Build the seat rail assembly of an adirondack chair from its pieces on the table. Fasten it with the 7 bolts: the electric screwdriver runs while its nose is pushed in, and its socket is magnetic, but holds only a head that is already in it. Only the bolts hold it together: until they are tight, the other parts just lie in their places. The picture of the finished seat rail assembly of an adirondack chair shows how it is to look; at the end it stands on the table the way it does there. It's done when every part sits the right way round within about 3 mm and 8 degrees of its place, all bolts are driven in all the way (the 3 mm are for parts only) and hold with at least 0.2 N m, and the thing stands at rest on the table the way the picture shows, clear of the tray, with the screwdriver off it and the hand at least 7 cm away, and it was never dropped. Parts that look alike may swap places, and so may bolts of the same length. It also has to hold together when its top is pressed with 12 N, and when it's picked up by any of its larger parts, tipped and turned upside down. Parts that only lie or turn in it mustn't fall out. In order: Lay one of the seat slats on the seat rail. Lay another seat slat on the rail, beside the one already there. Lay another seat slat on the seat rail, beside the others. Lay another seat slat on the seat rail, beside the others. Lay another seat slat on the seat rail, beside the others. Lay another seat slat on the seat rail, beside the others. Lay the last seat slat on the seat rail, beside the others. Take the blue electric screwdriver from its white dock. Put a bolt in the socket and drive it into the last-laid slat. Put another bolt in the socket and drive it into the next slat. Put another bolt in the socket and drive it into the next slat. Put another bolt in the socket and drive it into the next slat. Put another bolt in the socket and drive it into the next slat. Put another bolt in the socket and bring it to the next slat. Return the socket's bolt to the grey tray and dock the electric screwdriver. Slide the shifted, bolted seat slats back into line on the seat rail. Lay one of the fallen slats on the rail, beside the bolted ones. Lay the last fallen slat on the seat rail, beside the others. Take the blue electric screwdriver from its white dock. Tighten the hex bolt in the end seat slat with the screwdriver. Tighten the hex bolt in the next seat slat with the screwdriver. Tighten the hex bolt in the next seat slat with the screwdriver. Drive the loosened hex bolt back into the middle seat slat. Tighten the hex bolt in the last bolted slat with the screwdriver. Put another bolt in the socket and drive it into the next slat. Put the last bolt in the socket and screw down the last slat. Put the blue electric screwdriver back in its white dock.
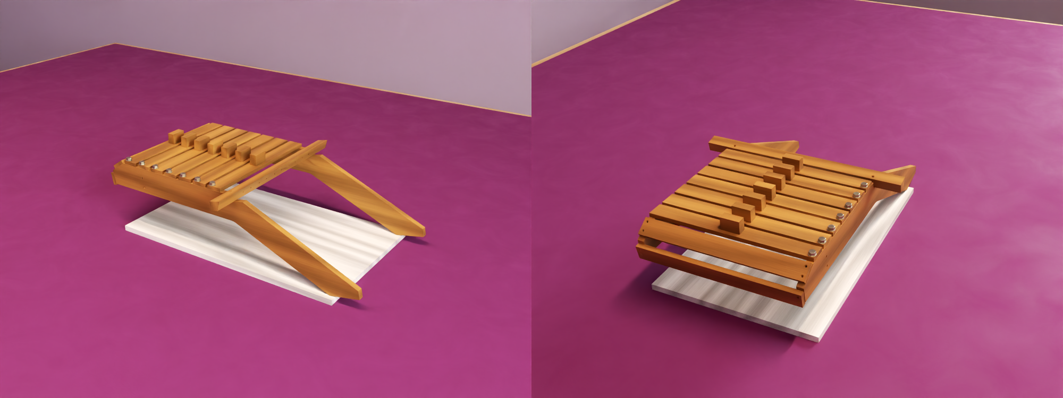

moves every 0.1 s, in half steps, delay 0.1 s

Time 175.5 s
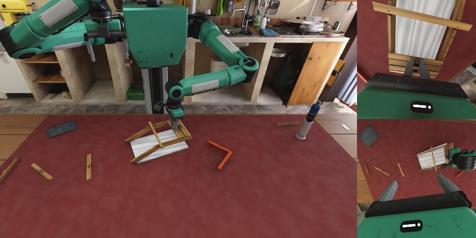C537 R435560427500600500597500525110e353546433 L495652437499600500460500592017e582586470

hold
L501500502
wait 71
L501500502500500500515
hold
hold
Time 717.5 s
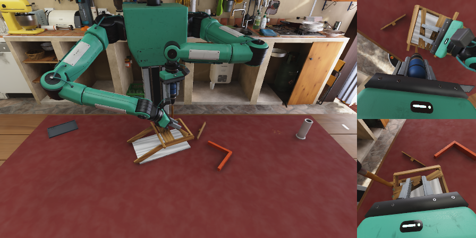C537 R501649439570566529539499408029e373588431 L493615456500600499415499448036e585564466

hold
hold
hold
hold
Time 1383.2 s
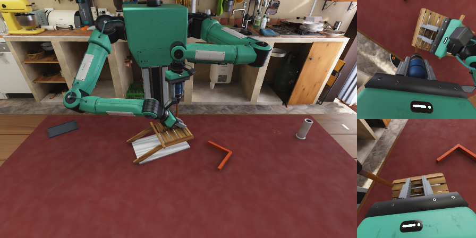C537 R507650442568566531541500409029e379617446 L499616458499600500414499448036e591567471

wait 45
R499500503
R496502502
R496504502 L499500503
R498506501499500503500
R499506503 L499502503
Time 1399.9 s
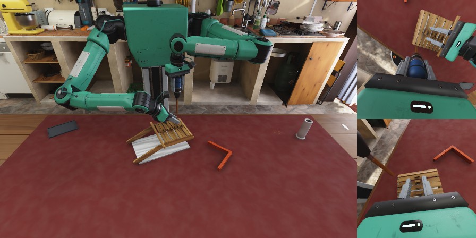C537 R495639436567567531542500409029e367609445 L499608458499600501414500448036e590562470

R458498482
R477498489
R489498496
R490498498
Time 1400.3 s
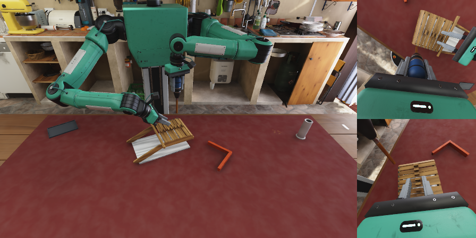C537 R487639432567567531542500409029e363607447 L499608458499600501414500448036e590562470

R493498499500498500500
R496498500
hold
hold
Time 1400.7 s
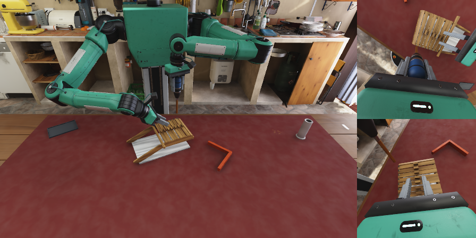C537 R486638432567567532543500410029e362607447 L499608458499600501414500448036e590562470

hold
hold
hold
hold
hold
hold
hold
hold
hold
hold
hold
hold
hold
hold
R499498503
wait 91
R499494503500500500521 L505496502
R497488504 L517494503
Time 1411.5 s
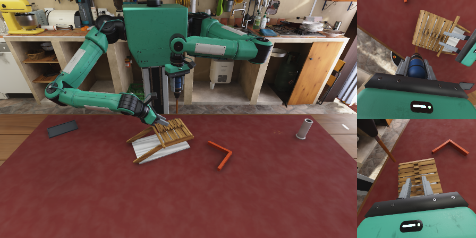C537 R485638432567567532543500410042e362607447 L499608458499600501414500448036e591563470

R492480502496500506500 L534494501
R483472502494500514500 L554494501
R472470498489500523500 L575494499
R459476498484500532500 L594494501
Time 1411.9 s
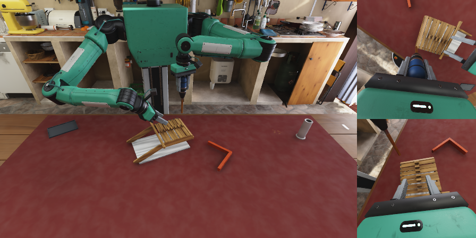C537 R482633432560574529543500410050e361602444 L510607457499600500414499448036e600562478

R449480496482500540500 L603494501
R441484497480500545500 L604494499e570488590
R437484493477500549500 L605494496
R433486490476500552500 L605494492
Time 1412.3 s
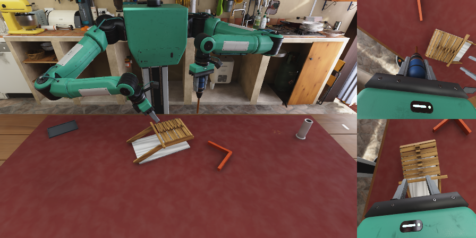C537 R470630430534593516543500410050e361592438 L532607456499600500414499448036e615560498

R438486490479500548500 L607494491
R446490493482500540500 L610492494
R461492497485500529500 L609492496
R476494501493498517500 L607494495e527486580
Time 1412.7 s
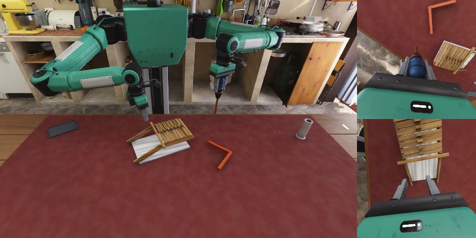C537 R459628428506600503542500409050e363585433 L555606454499600501414499448036e624559517

R486496502498498510500 L605494496
R491496500498500505500 L607492495
R494498501497500504500 L604492494
R494496501497500504500 L602490495
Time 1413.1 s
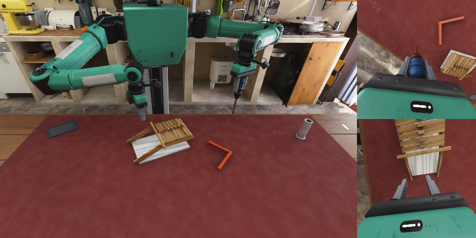C537 R457627428501600501543500410050e364583433 L578606453499600500414499448036e628556532

L605490496
L605492496
L608494494
L611494491
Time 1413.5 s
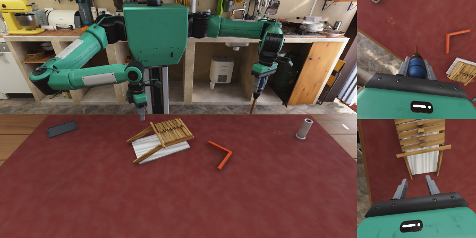C537 R457627428500600500543500410050e364583432 L602605452499600501414500448036e629556541

L608494490
L603490493
L602488495e500492500
L604490494
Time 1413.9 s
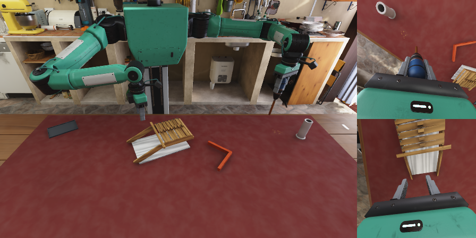C537 R457627428500600500543500410050e364583432 L625604450499600501414500448036e629555543

L605492492
L604492490
L602488491
L599488494
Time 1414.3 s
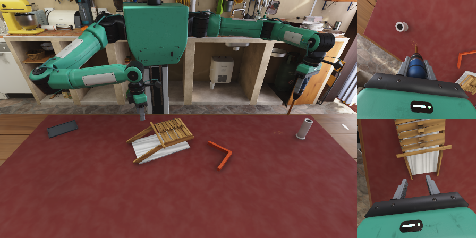C537 R457627428500600500543500410050e364583433 L648603448499600501414500448036e629555539

L591488496
L582490496
L564494496
L538496495
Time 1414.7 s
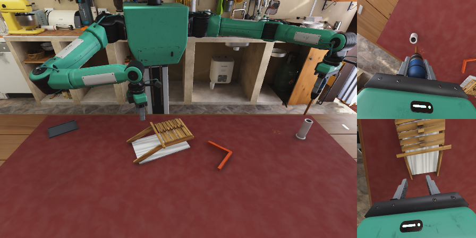C537 R457627428500600500543500410050e364583433 L666603447499600501414500448036e628555532

L518496496
L507496497
L504496498
hold
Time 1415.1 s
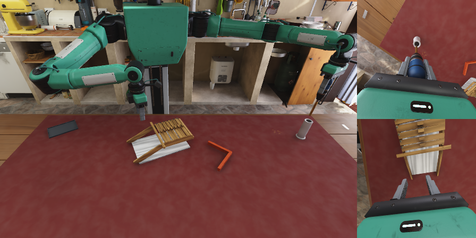C537 R457627428500600500543500410050e364583433 L670603447500600501414500448036e627555530

L497496499
hold
hold
hold
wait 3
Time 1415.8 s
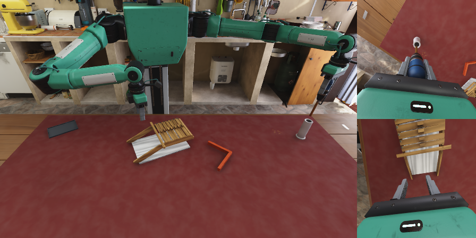C537 R457627428500600500543500410050e364583433 L670603446500600501414500448036e627555529

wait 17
L498496501
L498502501
L497512499
L498524496
L498536496
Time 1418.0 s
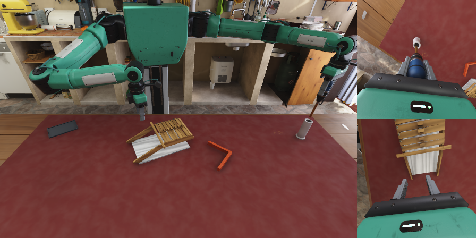C537 R457627428500600500543500410050e364583433 L670607446500600501414500448036e627556529

L496544497
L496548502
L497550504
L497552504
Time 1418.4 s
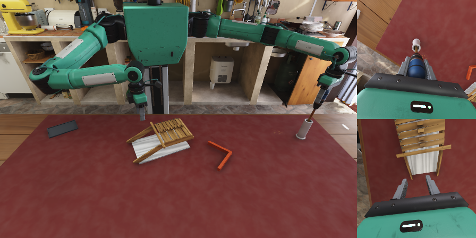C537 R457627428500600500543500410050e364583433 L670618445500600501414500448036e627560528

L496550502
L496546502
L497540504
L497532504
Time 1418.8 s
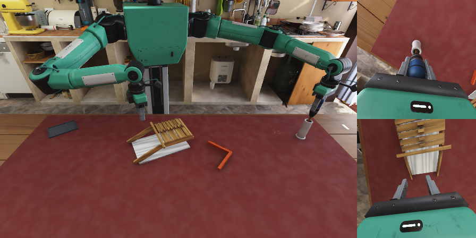C537 R457627428500600500543500410050e364583433 L670629445500600501414500448036e626563527

L497524504
L496516502
L496514502
L496512502
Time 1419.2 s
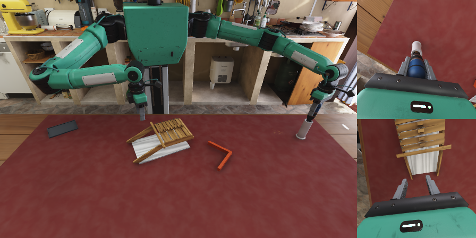C537 R457627428500600500543500410050e364583433 L670635445500600501414500448036e626565527

L496508502
L496502500
L496500502
L495498503
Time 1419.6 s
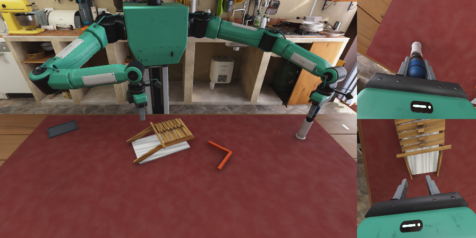C537 R457627428500600500543500410050e364583433 L670637445500600501414500448036e626566526

hold
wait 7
L495498503501500502523
hold
hold
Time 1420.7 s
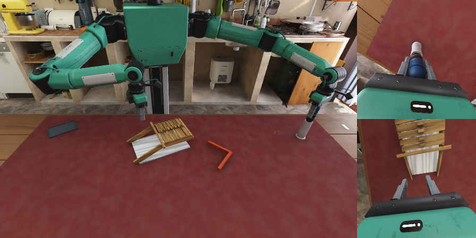C537 R457627428500600500543500410050e364583433 L670637445500600501414500448057e625566526

hold
hold
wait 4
L498494501
L498480501
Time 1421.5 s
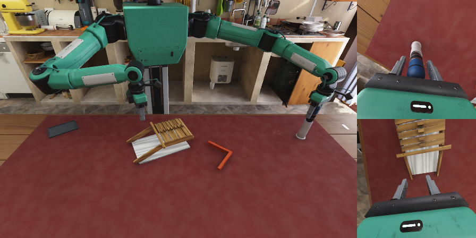C537 R457627428500600500543500410050e364583433 L670637445500600501414500448059e625566526

L498462501
L498444501
L498430501
L497422499
